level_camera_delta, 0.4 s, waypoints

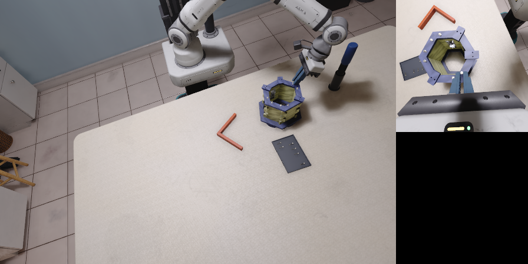R 261 781 669, -40 91 -6, -3 5 100, 6. Base. Camera 937, -15 85 51, 98 17 0

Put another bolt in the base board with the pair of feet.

R500504500500500500494 B500500500
